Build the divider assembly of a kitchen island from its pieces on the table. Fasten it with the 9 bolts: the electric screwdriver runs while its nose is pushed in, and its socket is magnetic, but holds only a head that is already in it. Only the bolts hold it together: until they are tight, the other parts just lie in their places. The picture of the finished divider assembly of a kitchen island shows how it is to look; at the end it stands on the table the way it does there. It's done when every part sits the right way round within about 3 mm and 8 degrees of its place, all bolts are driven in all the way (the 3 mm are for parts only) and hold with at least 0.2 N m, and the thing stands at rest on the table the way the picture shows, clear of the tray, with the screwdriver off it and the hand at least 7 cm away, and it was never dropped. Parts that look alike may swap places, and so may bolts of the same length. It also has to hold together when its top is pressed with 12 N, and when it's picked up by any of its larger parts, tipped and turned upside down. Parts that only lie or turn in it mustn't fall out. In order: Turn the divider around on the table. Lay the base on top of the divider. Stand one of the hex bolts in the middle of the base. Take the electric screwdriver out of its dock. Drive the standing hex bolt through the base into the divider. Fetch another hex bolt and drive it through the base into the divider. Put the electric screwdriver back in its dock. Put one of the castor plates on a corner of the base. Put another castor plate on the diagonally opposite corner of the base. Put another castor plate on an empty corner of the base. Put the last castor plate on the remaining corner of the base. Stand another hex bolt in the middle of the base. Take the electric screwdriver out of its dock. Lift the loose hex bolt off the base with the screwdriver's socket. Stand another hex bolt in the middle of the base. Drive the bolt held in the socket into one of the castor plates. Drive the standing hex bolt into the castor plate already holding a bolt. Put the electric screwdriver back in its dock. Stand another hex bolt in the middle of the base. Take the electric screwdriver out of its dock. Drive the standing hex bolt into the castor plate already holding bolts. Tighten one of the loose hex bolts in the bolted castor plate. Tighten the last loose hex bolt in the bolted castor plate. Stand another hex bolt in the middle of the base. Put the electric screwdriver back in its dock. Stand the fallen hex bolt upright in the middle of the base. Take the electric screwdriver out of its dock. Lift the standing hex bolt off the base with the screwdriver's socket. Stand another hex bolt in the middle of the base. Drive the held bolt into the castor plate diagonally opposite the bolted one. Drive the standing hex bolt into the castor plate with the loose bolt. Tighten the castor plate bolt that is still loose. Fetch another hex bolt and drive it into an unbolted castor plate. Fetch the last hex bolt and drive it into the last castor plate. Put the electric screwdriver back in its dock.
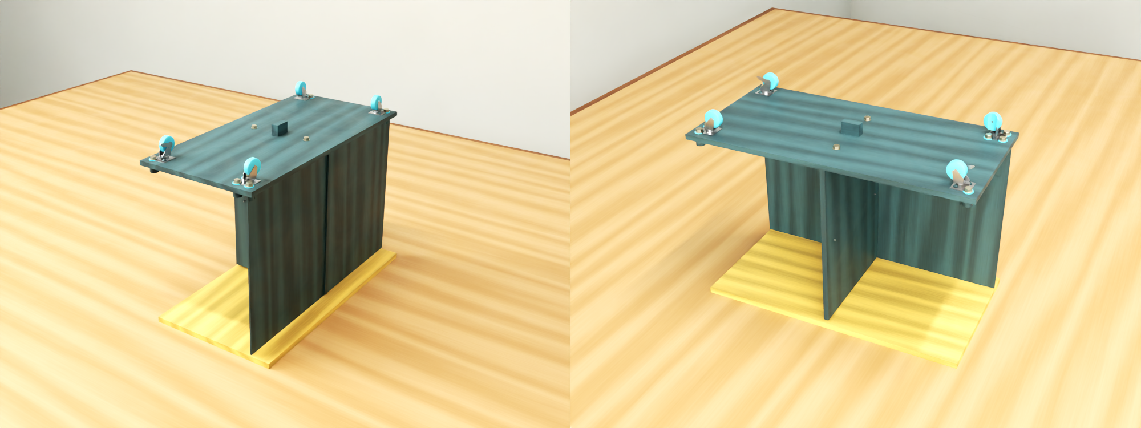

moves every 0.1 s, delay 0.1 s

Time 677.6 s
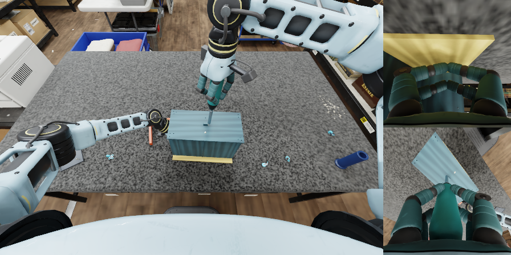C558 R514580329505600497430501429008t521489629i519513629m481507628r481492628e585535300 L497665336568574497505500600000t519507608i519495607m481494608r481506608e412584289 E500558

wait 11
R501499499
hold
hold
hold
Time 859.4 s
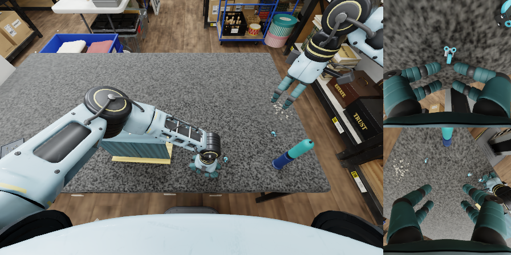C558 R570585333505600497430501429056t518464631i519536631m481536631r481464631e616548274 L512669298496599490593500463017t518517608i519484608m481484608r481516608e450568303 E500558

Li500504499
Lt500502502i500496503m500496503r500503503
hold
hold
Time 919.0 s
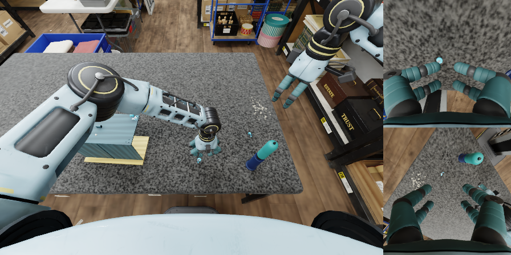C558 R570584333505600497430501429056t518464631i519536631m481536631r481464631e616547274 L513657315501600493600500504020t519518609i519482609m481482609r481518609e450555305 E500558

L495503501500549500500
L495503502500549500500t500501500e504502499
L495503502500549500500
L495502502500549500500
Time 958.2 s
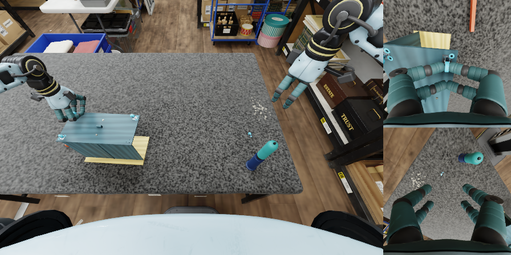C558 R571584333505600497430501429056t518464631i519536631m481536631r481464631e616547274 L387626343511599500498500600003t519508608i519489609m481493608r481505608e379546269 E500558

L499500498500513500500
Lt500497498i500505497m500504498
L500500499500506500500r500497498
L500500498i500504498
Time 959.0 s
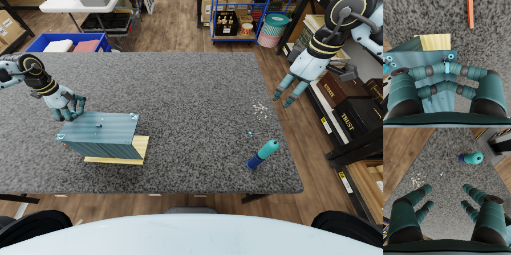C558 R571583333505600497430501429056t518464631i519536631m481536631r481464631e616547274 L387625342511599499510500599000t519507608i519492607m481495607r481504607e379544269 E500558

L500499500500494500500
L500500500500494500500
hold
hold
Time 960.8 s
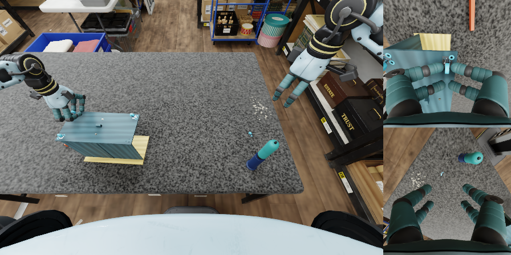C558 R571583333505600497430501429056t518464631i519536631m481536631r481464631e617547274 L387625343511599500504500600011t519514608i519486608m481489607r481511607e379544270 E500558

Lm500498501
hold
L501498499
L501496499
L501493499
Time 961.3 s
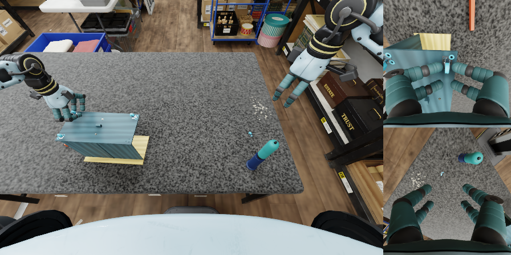C558 R571583333505600497430501429056t518464631i519536631m481536631r481464631e616547274 L387625343511599500504500600013t519515609i519486609m481486609r481514609e379544270 E500558

L500490499
L501486499
L502483499
L502484498
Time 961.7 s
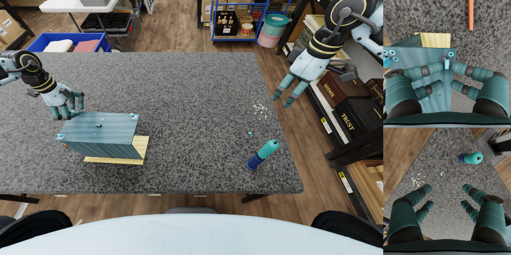C558 R571583333505600497430501429056t518464631i519536631m481536631r481464631e616547274 L387622343511599500504500600013t519515609i519486609m481486609r481514609e379543269 E500558

L502489499
hold
L501498499
hold
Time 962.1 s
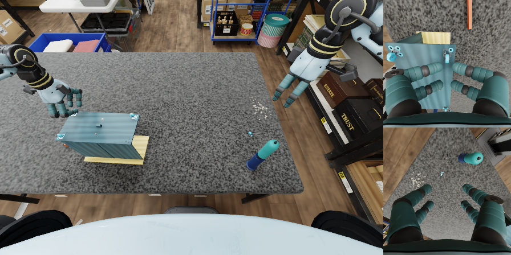C558 R571583333505600497430501429056t518464631i519536631m481536631r481464631e616547274 L388618343511599500504500600013t519515609i519486609m481486609r481514609e379542268 E500558

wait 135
L502497498
L507489497
L514478495
L525467493
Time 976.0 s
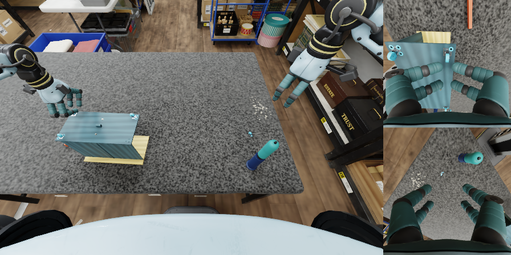C558 R571583333505600497430501429056t518464631i519536631m481536631r481464631e617547274 L388618342511599500504500600013t519515609i519486609m481486609r481514609e379542268 E500558

L536462490
L549466487
L558474485
L564482485e503490505
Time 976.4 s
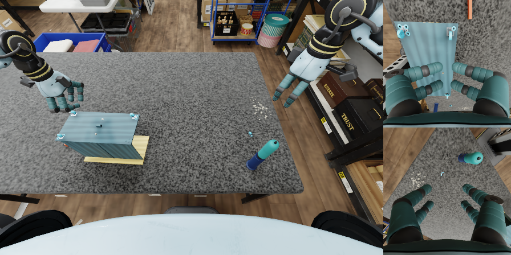C558 R571583333505600497430501429056t518464631i519536631m481536631r481464631e617547274 L398607340511599500504499600013t519515609i519486609m481485609r481514609e378540265 E500558

L564487485
L555490486
L543493488
L526496492
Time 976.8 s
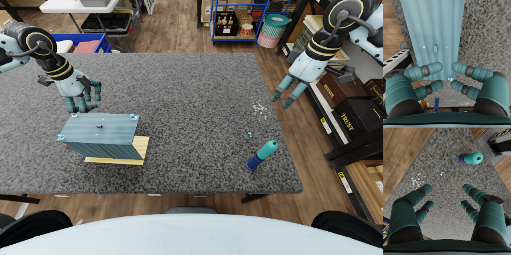C558 R571584333505600497430501429056t518464631i519536631m481536631r481464631e616547274 L417604336510599500504499600013t519515609i519486609m481485609r481514609e379538267 E500558

hold
L505499498
hold
hold
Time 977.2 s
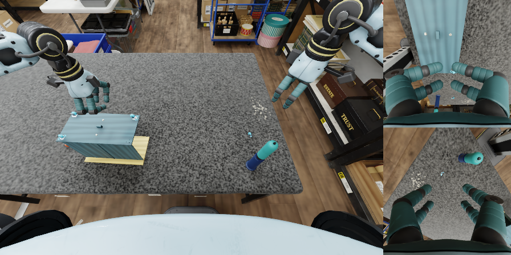C558 R571584333505600497430501429056t518464631i519536631m481536631r481464631e616547274 L424603334511599500504500600013t519515609i519486609m481485609r481514609e379538269 E500558

hold
hold
B501496495
B502487483
B504474467
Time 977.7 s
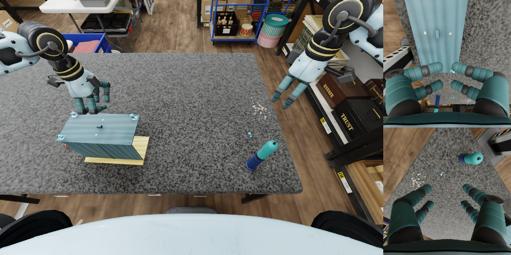C558 R571584333505600497430501429056t518464631i519536631m481536631r481464631e617547274 L424603335511599500504500600013t519515609i519486609m481485609r481514609e380537269 E500558

L506498499 B506461452
B507451440
B507446433
B507444430
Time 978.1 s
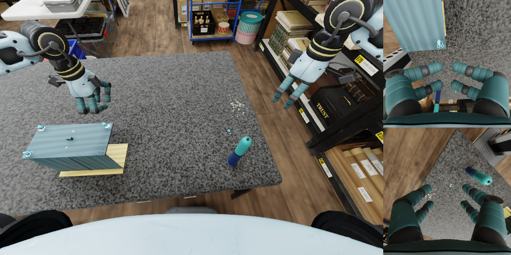C558 R572584333505600497430501429056t518464631i519536631m481536631r481464631e618547274 L425603334511599500504500600013t519515609i519486609m481485609r481514609e381537269 E500558

B507446433
B506452440
B505461450
B504472464
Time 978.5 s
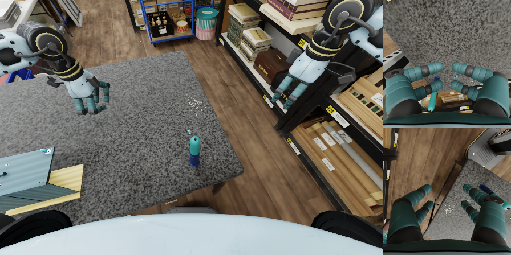C558 R570585333504600497430501429056t518464631i519536631m481536631r481464631e615547273 L424602334510599500504500600013t519515609i519486609m481485609r481514609e378538268 E500558

B503485481
hold
hold
hold
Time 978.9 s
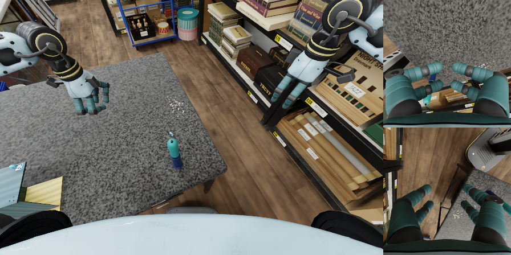C558 R569585333504600497430501429056t518464631i519536631m481536631r481464631e614547274 L423602334510599500504500600013t519515609i519486609m481485609r481514609e377538268 E500558

hold
hold
hold
hold
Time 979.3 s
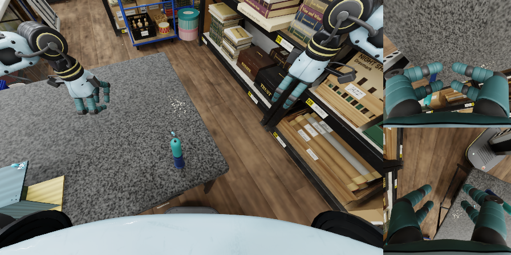C558 R571584333505600497430501429056t518464631i519536631m481536631r481464631e617547274 L424603334511599500504500600013t519515609i519486609m481485609r481514609e380538269 E500558

hold
hold
hold
hold
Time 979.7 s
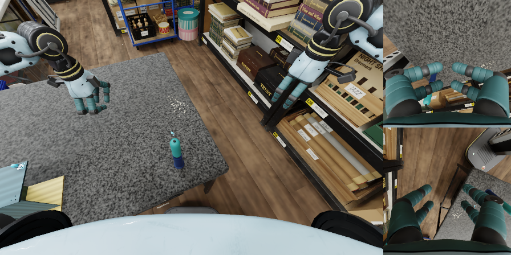C558 R571584333505600497430501429056t518464631i519536631m481536631r481464631e617547274 L424603334511599500504500600013t519515609i519486609m481485609r481514609e380538269 E500558

hold
hold
hold
hold
hold
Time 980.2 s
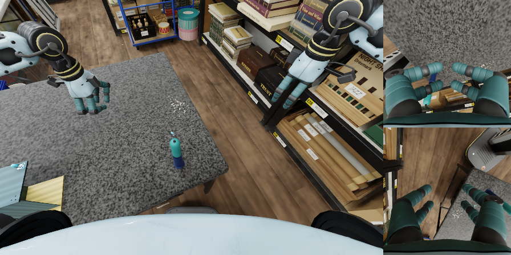C558 R571584333505600497430501429056t518464631i519536631m481536631r481464631e617547274 L424603334511599500504500600013t519515609i519486609m481485609r481514609e380538269 E500558

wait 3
L505501500500499500500r500501500
L516503504500498500500
L531507508500496501500t500501500i500499500m500499500
L546510511501494501500
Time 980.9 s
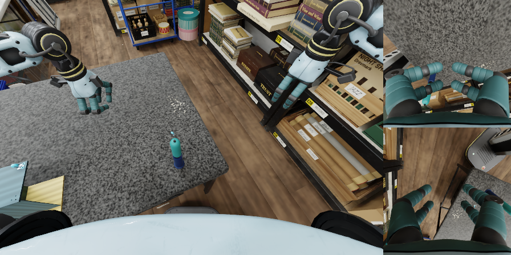C558 R571584333505600497430501429056t518464631i519536631m481536631r481464631e617547274 L427603335511599500503500600013t519515609i519486609m481485609r481515609e380537270 E500558

L557512512501492501500i500498500r500501500
L564513513501491501500t500501500m500499500
L566516513501491501500t500501500m500499500r500502500e541494543
L564519513501491501500m500499500r500501500
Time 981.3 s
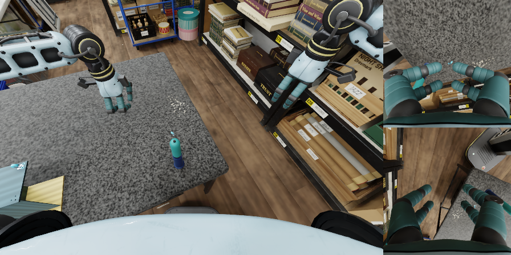C558 R571584333505600497430501429056t518464631i519536631m481536631r481464631e616547274 L444607340509600501494500600016t519516609i519484609m481484609r481516609e388535281 E500558

L560525513501491500500t500501500i500499500m500499500r500501500
L555531512501492500500m500499500
L549538510
L543544508501497500500
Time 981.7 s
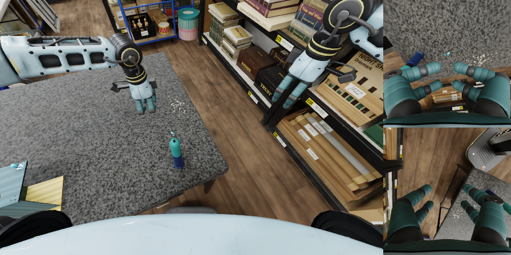C558 R570584333505600497430501429056t518464631i519536631m481536631r481464631e616547274 L462615344507600501485500599018t519517609i519483609m481483609r481517609e402535293 E500558

L538551507
L532557507501499499500
L527562506
L523564506
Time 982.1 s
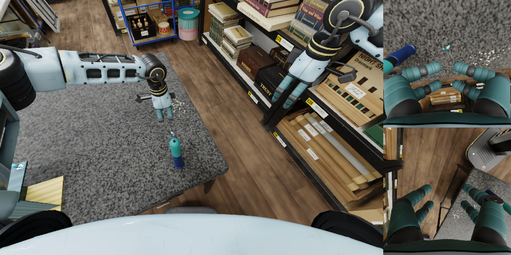C558 R570584333505600497430501429056t518464631i519536631m481536631r481464631e616547274 L474632347507600501483500599018t519517609i519483609m481483609r481517609e414543301 E500558

L520560505
L516549504
L512535503
hold
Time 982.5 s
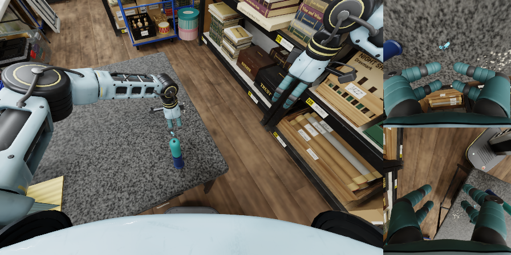C558 R570584333505600497430501429056t518464631i519536631m481536631r481464631e616547274 L481650349507600501483500599018t519517609i519483609m481483609r481517609e424555304 E500558

L502509500
hold
hold
hold
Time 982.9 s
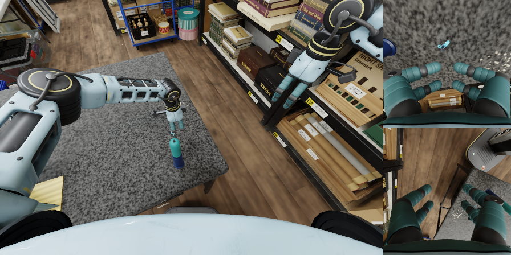C558 R571584333505600497430501429056t518464631i519536631m481536631r481464631e616547274 L482653349507600502483499599018t519517609i519483609m481483609r481517609e427558305 E500558

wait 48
L498502500500496500500t500501500m500499500r500501500
L497507502500488500500
L495514504500478501500t500502500i500498500m500498500r500502500e508506500
L495519504500470501500t500501500m500499500
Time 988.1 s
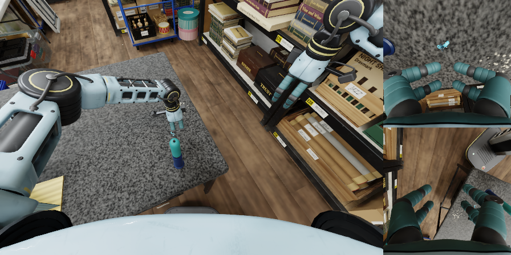C558 R570584333505600497430501429056t518464631i519536631m481536631r481464631e616547274 L482654350507600502479499598019t519518609i519483609m481483609r481517609e427559305 E500558

L494522505500465501500t500502500i500498500m500498500r500502500
L495523505500463501500t500501500
L494521505500465501500t500501500i500499500
L496517505500470500500
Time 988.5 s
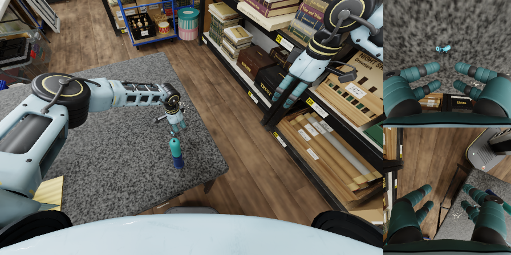C558 R570584333505600497430501429056t518464631i519536631m481536631r481464631e616547274 L480661351505600504446499584022t519519609i519481609m481481609r481519609e431562305 E500558

L497512503501478500500
hold
hold
hold
